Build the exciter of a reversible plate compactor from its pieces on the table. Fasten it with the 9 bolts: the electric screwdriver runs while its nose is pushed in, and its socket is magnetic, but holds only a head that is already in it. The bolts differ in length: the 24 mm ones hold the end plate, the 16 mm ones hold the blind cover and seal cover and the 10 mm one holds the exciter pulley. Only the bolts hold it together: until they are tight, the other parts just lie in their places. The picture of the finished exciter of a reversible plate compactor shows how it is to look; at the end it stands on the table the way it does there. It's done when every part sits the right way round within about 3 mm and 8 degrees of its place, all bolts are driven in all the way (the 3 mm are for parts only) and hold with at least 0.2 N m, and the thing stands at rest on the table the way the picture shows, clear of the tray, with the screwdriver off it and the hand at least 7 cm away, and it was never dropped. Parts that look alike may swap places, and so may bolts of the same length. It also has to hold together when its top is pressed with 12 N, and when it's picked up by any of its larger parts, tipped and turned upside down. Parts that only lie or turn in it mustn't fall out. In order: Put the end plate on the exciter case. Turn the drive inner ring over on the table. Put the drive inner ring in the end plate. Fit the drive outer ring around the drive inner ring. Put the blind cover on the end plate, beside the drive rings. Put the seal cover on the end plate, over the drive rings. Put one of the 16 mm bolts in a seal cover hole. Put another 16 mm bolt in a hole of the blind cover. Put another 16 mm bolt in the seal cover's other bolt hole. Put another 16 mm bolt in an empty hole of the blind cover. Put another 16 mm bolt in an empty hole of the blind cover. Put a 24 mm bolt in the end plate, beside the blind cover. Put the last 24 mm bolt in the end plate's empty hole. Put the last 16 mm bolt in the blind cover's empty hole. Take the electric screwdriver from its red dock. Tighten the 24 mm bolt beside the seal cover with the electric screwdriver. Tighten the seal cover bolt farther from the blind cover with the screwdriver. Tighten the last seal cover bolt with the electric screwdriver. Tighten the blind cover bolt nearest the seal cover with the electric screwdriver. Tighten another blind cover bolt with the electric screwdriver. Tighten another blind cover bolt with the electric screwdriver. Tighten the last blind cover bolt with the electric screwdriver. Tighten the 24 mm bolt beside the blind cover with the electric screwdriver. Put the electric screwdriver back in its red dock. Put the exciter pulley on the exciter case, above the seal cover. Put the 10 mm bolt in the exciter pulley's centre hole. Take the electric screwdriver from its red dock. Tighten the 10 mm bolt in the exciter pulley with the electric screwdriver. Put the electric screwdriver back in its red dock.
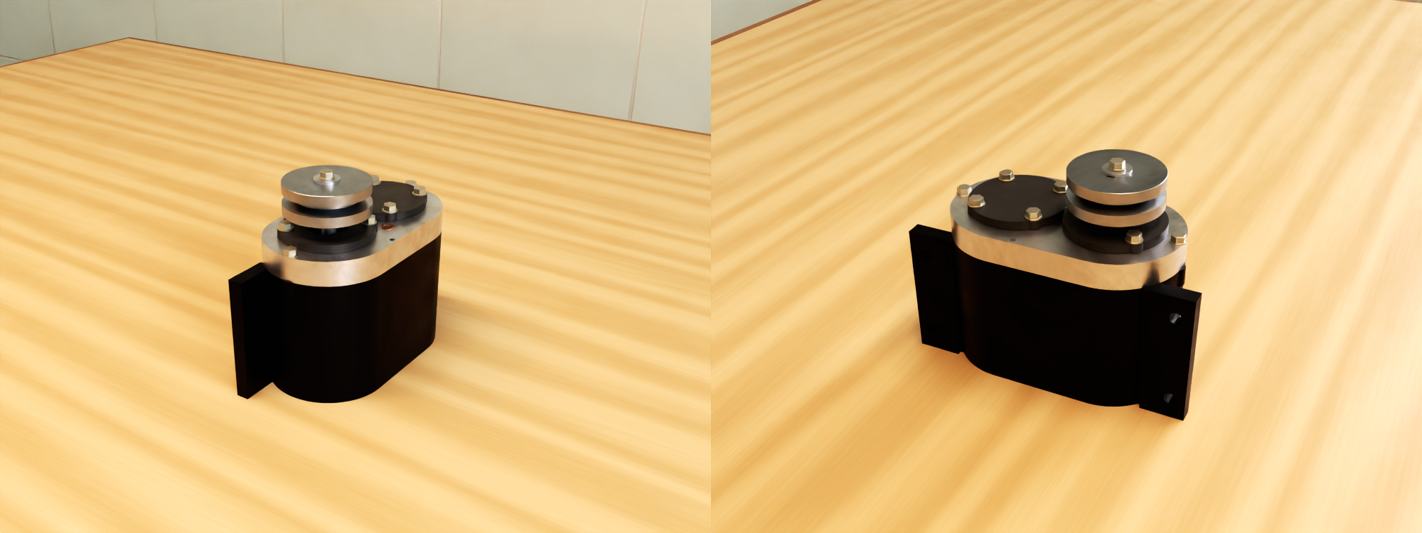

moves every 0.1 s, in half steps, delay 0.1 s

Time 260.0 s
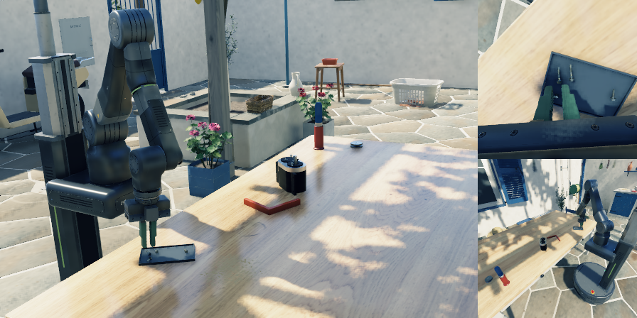C517 R429663595493600499590507543012e425523637

hold
hold
hold
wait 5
R501506504500504500500
R501512504500506500500
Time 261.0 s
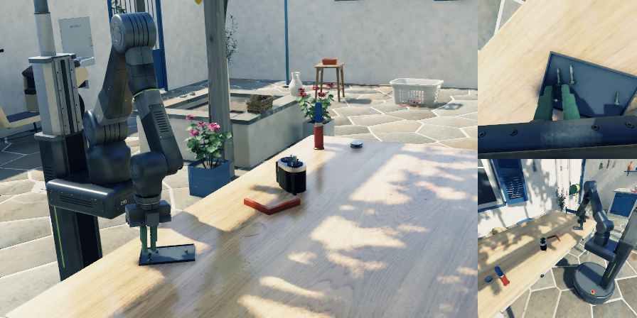C517 R429665595493600499590507543012e426524636

R501516504500504500500
R501516502
R499510502
R499502502
hold
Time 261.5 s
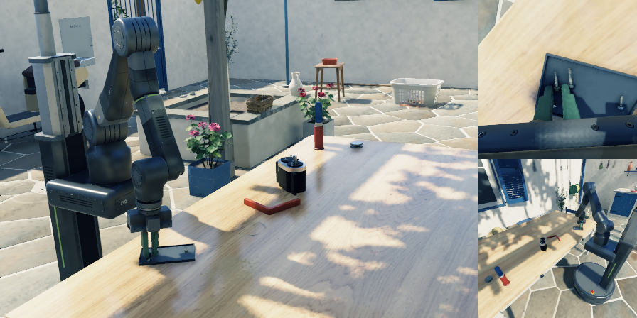C517 R429669595493600499591507540012e428526634

hold
hold
R499498502500502500488
hold
hold
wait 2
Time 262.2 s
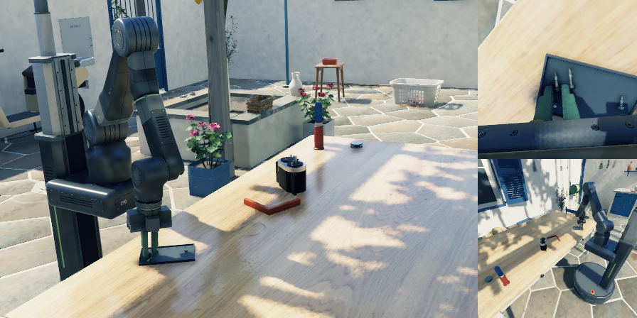C517 R429669595493600499592507540008e427526634

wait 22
R501486502
R501470502
R507456511496500501500
R515448519494500502500
R531450537488500503500
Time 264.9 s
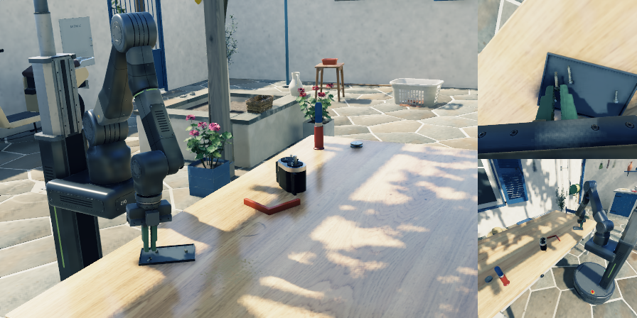C517 R430663596492600498592508539008e426522638

R542458555485500504500
R553464571479500506500
R555468580477500506500
R558472584477500506500
R560474581477502506500
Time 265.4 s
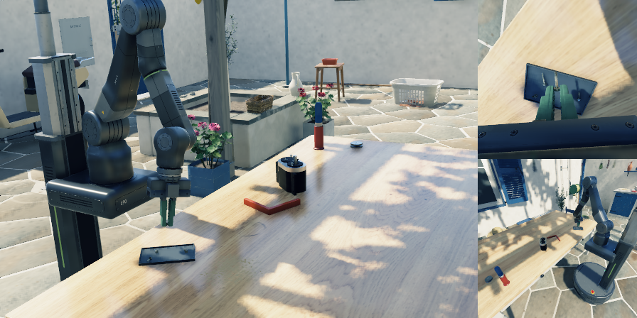C517 R442652611487598482591519538008e431513657

R560474581477502506500
R560474581479500506500
R560474581478500504500
R561472579478502502500
R561472579478502502500
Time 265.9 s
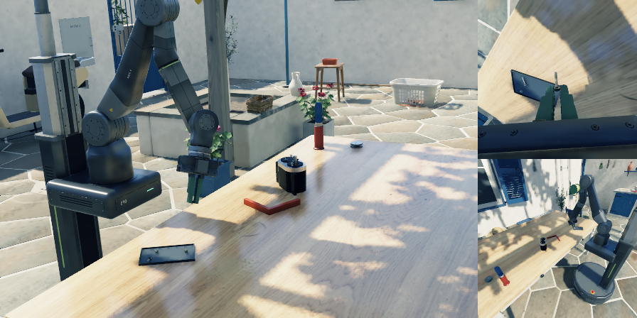C517 R459645633482591462589532532008e439510679

R559474579477500500500
R559478579477498498500
R560480581476498496500
R562482581478498496500
R562484581479498493500
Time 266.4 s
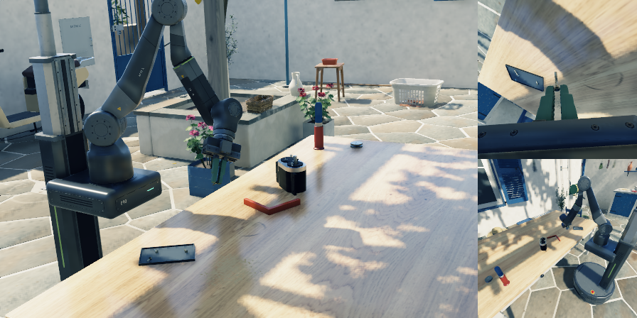C517 R476639654482580442589537524008e445511699

R560482581478496489500
R558482584476494488500
R560482583477494485500
R560484583477494485500
R560484583479492483500
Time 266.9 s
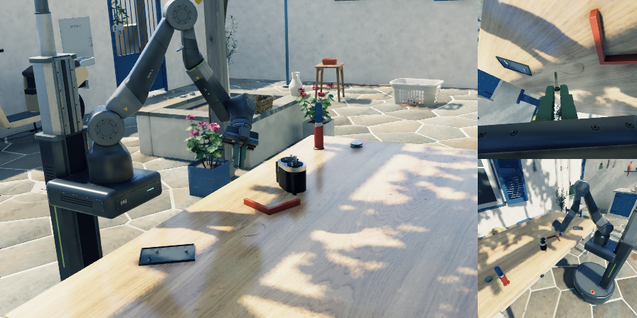C517 R493634677492567426592533520008e450517718

R559482585478492479500
R559484585477490477500
R559488585477490477500
R561490585477490477500
R561492587475490478500
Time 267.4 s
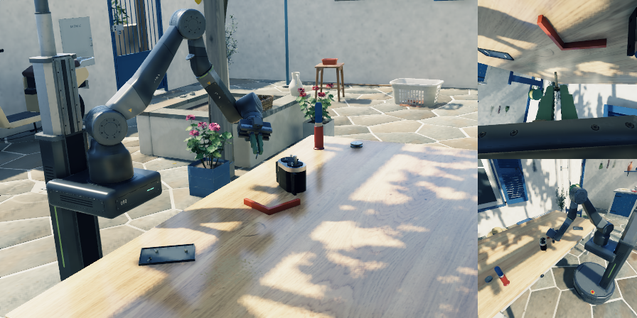C517 R509630700509549413595520522008e454527735

R559492585475488478500
R556494582477488477500
R550492577478490479500
R549494574478490479500
R539504560483492484500
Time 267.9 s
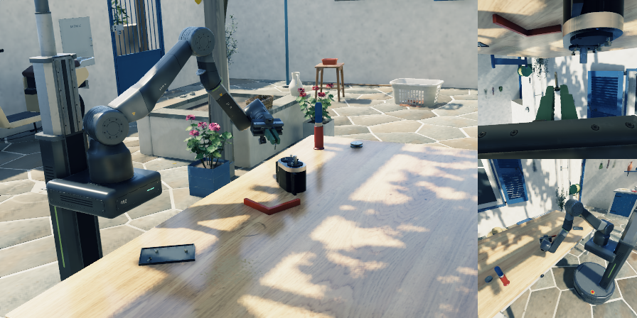C517 R526628724525526407596506528008e459543751

R526516541489494489500
R514530521494496493500
R504542507
R500538500
R498528499500500500500
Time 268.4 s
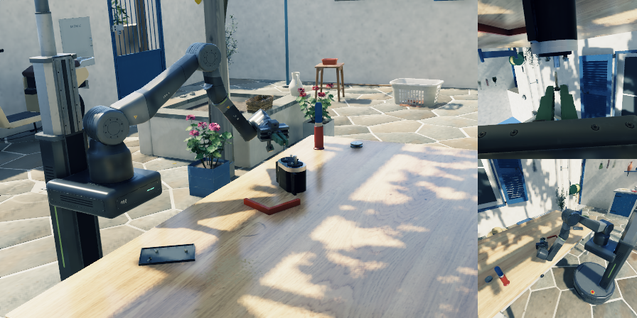C517 R532634734531514406595500532008e464557758

R498514499
hold
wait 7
R499500498
R499502498
R499506498
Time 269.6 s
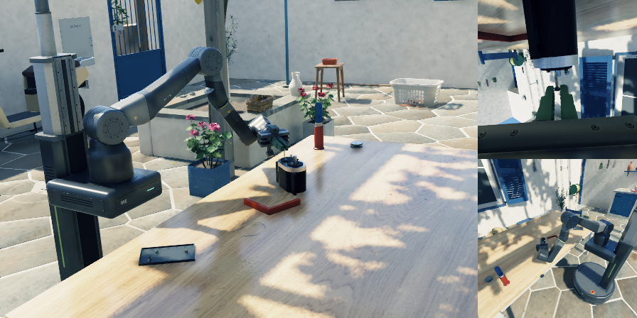C517 R532638734531514406595500532008e465560759

R498506501
R498506501
hold
hold
hold
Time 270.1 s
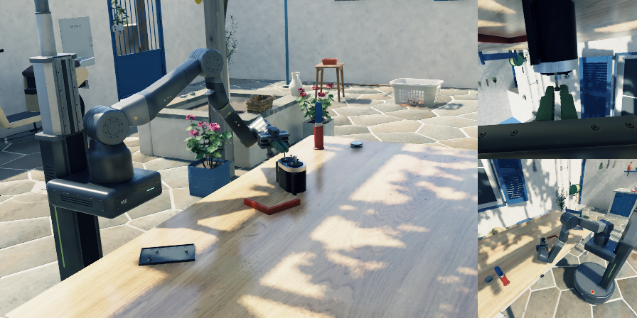C517 R533640734531514406595500532008e465562759

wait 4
R498500499
R498506499
R498510499
R499512498
R499510498
R498508499
